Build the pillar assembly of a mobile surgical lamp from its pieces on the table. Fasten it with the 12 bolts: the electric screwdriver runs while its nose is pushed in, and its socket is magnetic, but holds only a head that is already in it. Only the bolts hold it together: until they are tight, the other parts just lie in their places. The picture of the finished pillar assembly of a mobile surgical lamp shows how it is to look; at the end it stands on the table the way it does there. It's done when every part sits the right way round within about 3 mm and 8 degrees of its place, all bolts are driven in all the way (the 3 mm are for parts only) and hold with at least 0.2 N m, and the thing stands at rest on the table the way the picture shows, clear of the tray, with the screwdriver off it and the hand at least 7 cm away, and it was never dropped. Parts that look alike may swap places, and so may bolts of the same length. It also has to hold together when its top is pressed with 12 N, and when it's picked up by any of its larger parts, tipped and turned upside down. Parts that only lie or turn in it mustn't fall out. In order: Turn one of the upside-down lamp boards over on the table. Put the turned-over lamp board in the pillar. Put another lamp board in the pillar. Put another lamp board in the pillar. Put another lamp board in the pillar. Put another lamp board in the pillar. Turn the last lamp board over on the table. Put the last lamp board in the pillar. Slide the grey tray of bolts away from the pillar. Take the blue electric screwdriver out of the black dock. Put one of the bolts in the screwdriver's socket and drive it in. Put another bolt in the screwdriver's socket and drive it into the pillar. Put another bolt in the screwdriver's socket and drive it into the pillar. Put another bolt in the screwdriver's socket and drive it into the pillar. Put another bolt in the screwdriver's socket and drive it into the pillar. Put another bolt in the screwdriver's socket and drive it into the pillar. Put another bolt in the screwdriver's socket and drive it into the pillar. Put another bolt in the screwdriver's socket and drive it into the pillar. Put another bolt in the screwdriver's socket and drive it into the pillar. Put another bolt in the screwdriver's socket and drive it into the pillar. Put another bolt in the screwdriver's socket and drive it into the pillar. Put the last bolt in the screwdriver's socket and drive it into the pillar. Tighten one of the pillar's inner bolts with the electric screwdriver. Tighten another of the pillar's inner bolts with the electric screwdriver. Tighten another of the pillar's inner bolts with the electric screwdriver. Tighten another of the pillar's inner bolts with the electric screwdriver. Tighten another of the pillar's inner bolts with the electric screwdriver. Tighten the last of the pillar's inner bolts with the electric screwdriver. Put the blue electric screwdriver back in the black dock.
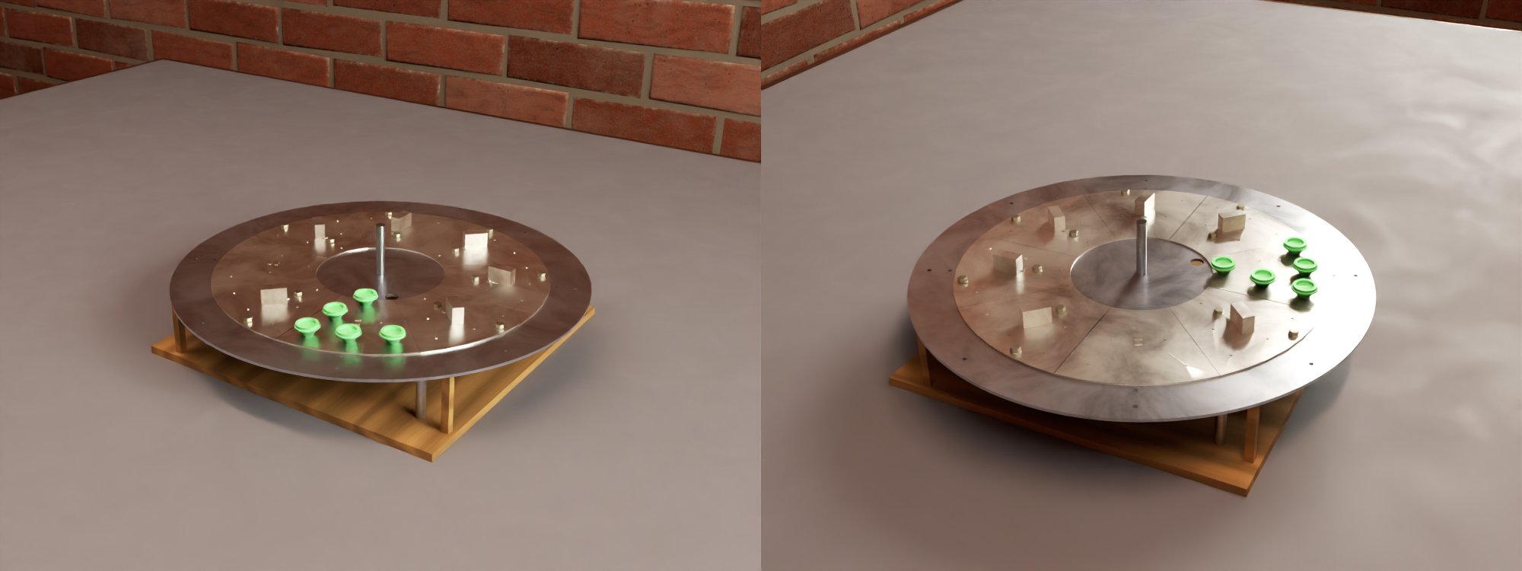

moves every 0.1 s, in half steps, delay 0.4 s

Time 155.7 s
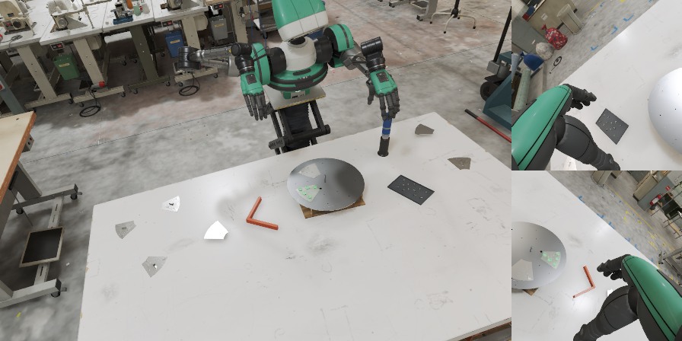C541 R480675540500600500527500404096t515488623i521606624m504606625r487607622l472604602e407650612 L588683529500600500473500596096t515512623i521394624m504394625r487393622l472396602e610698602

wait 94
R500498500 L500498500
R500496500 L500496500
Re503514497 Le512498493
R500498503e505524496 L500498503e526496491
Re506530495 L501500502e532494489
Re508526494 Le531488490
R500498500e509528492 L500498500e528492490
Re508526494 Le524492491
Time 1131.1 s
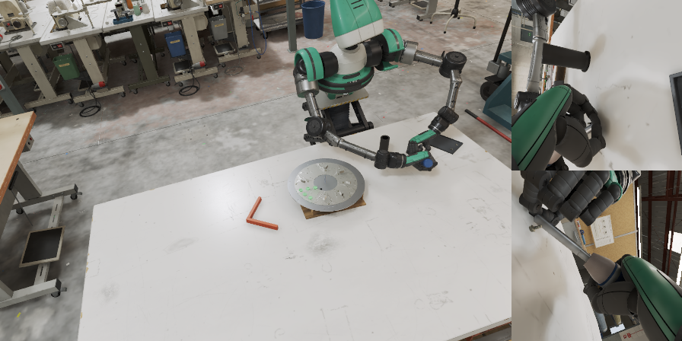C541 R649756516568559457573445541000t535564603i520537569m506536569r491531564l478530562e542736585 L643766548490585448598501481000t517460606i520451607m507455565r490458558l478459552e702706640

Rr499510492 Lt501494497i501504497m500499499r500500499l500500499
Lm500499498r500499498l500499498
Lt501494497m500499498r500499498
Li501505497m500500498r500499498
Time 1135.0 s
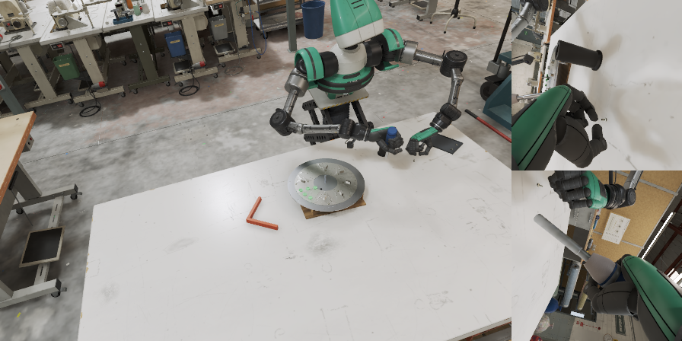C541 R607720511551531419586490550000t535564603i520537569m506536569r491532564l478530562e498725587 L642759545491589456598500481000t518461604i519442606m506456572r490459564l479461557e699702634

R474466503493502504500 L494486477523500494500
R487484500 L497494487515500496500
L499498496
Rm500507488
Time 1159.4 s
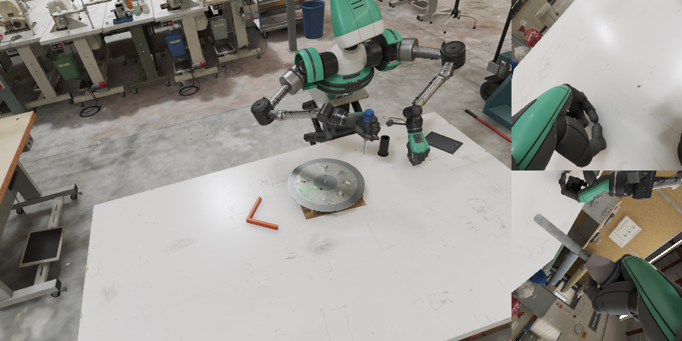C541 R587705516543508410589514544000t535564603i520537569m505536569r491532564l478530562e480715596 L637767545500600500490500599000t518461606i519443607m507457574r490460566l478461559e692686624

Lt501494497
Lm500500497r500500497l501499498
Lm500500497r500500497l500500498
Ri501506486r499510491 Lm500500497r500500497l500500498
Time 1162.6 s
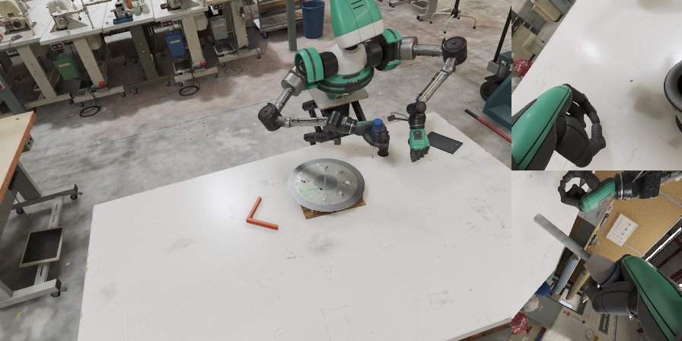C541 R598716513547521414588500548000t535564603i520537569m505536569r491531564l479530562e488721592 L638763546508600496519502598000t518460606i519447607m507455563r490457556l478458551e694683627

R582548471548492486500m501507488 L508500506489562486500e521518522
R580546481541492487500 L507496505485560489500e520524525
R575554493535494489500 L506502511487558490500e521534522
R569542505526496491500m500507488r499511492 L507492505484558493500e520544527
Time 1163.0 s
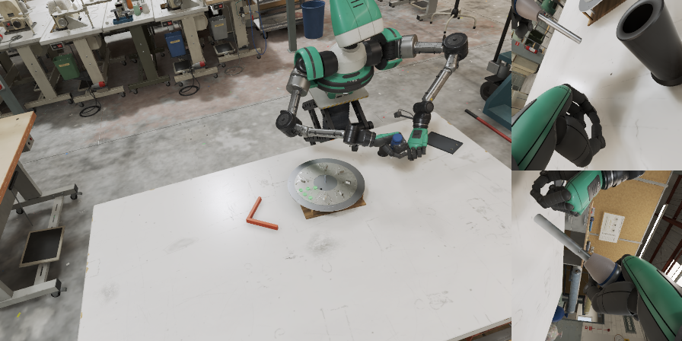C541 R618729506558546433581469549000t535564603i520537569m505536569r491531564l479530562e513728582 L639764547517597482565503576000t518460606i519447608m507455563r490457556l478458551e697681631

R562556516520498496500 L508504509484560493500
R558540517513498497500 L511496507482562494500
R551546520512498498500 L510502510482560494500
R536536522 L509500505483556496500
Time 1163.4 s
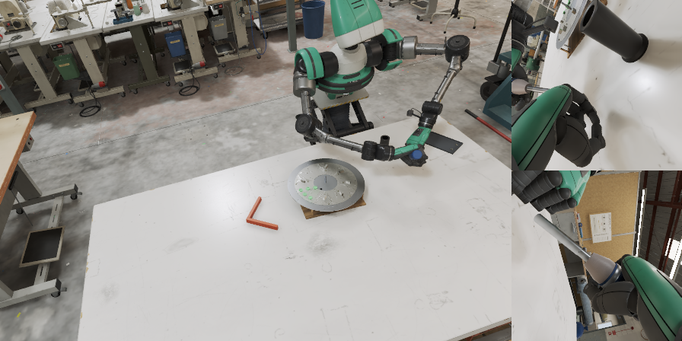C541 R633739504565555448576451543000t535564603i520537569m506536569r491531564l479530562e529729579 L640763547513594468589503546000t518460606i519447608m507455563r490457556l478458551e700684635

R523530528504500499500e503520510 L505502503485548497500
R511522529 L503508503489536499500
R505514525r498510491 L503514503493522498500i501506496
R501504514i500507487 L501510502t501496498
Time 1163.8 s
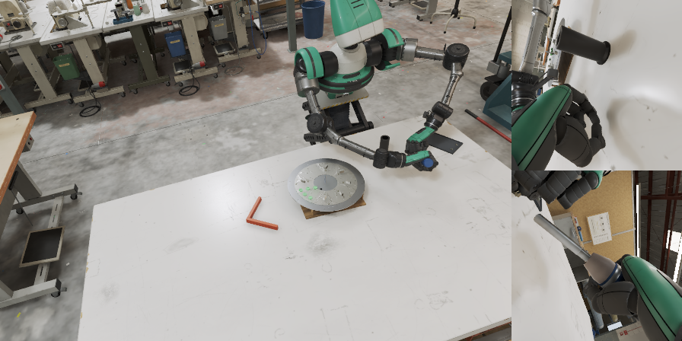C541 R646750508568559455574445540000t535564603i520537569m506536569r491532564l479530562e544731582 L642763548498588452600502499000t518460606i519447608m507455563r490457556l478458551e703698640

hold
hold
hold
Rm499507488
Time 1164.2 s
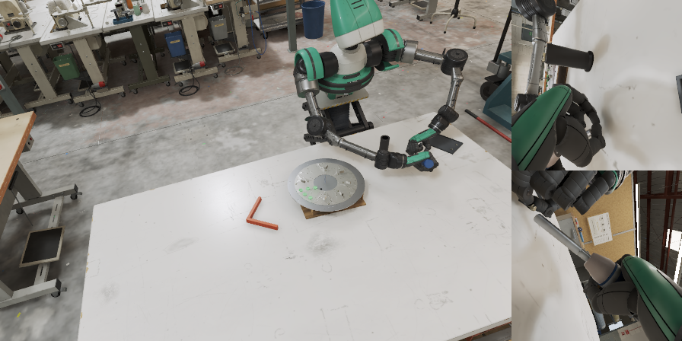C541 R648754513568559456573444539000t535564603i520537569m506536569r491531564l479530562e542734584 L642765548489585448598501481000t517460606i519447608m507455563r490457556l478458551e703702640

hold
Ri501507487 L498502501
Rm500507488 L500506500
Rr499510491 L501506502
L501502502500502500500
Le499494496
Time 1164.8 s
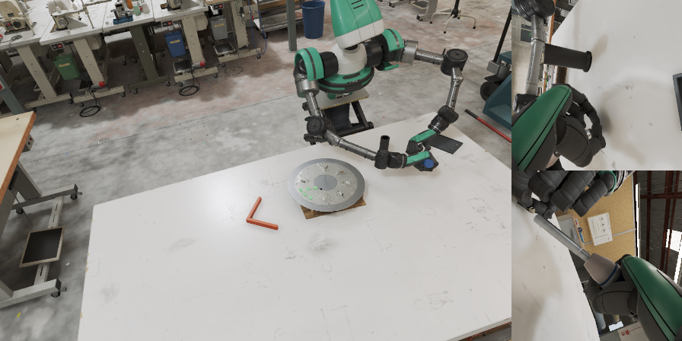C541 R648754513568559456573444539000t535564603i520537569m505536569r491531564l478530562e542735584 L642765548490585448598500481000t518460606i519447608m507456563r490457556l478458551e702702640

hold
Rl500510488
hold
hold
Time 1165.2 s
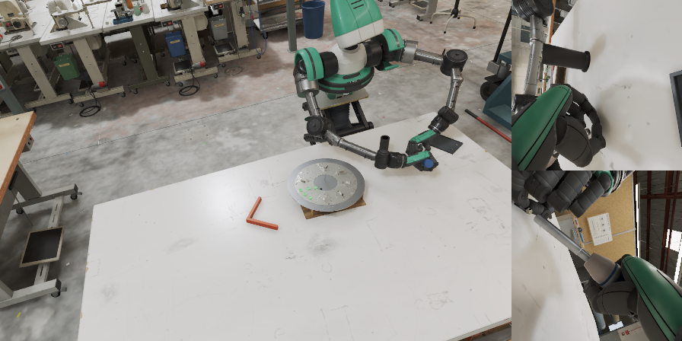C541 R648754513568559456573444539000t535564603i520537569m505536569r491531564l478530562e542735584 L642766548489585448598500480000t518460606i519447607m507456563r490457556l478458551e702703640

hold
Lt500496498
Ri502507487
hold
Rm501507488
hold
Rl500509487
hold
Ri501507487m500507488
Rr499511492
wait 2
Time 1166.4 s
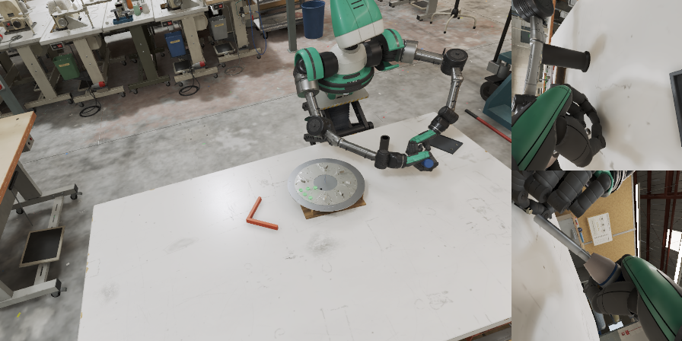C541 R648754513568559456573444539000t535564603i520537569m506536569r491532564l478530562e542735584 L642766548489585448598500480000t518460606i519447607m507456563r490457556l478458551e702702639

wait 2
Rr499510491
hold
Ri500507487 Li501506495
Rm499507488
hold
L500502503
hold
R500498503i501507487m500507488
R499500506
R499502506
R499500506
R501500504
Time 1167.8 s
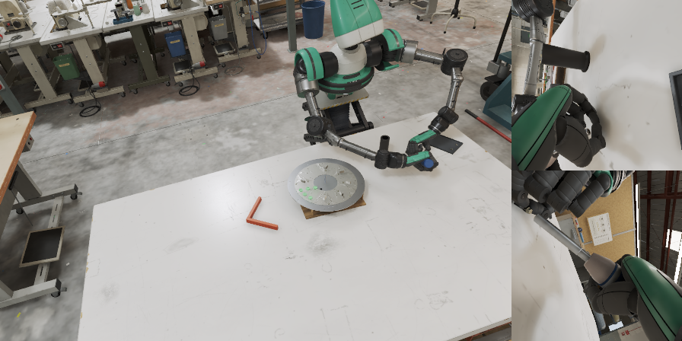C541 R648754513568559456573444539000t535564603i520537569m505536569r491532564l478530562e542735584 L642766548489585448598500480000t518460606i519447607m507455563r490457556l478458551e702702639

R501500504
R501500504
hold
R501500504
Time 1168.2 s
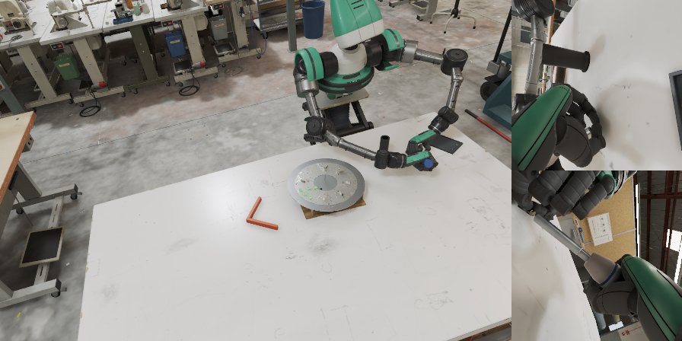C541 R648754514568559456573444539000t535564603i520537569m505536569r491532564l478530562e541736584 L642766548489585448598500480000t518460605i519447607m507456563r490457556l478458551e702702639

R501500504
R502502506
R502504509m501507488 L500502500t500496499
R502504509
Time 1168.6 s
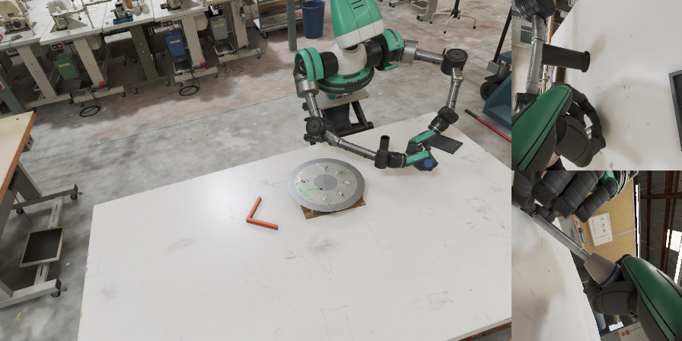C541 R648755515568558456573444539000t535564603i520537569m505536569r491532564l478530562e541736585 L642766548489585448598500480000t518460605i519447607m507456563r490457556l478458551e702702639

R502504509
R502506509i502507487m500507488
R504506507 Lt499497499
R504504507
R501502507r498510491
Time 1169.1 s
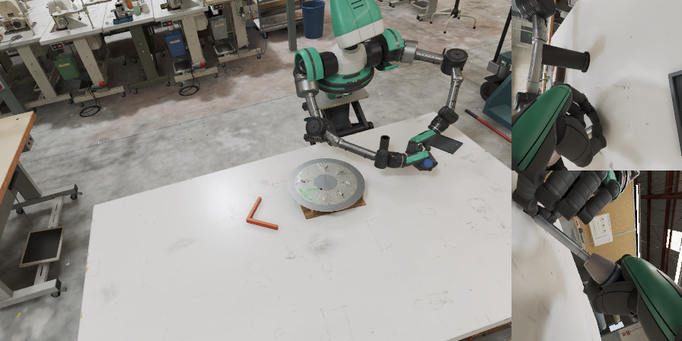C541 R648755516568559456573444539000t535564603i520537569m506536569r491532564l478530562e541736585 L642766549489585448598500480000t519460605i519447607m507455563r490457556l478458551e702702639

R499502506498502501500
R500498500
R500496497
R497494497i501507488
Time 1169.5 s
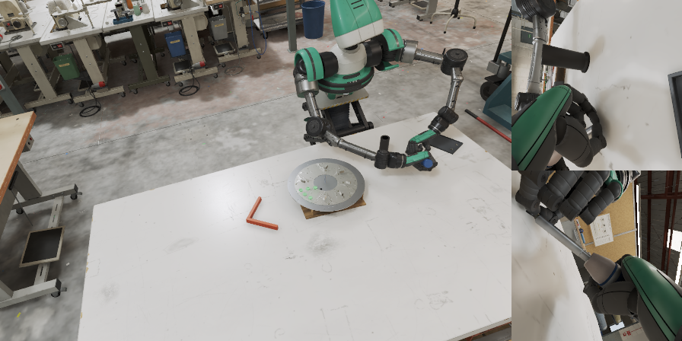C541 R649756516568559457573444539000t535564603i520537569m506536569r491532564l478530562e541737585 L642766549489585448598500480000t519460605i519447607m507455563r490457556l478458551e702702639

R496492495
R496492495
R496494495
R497494497r499510491
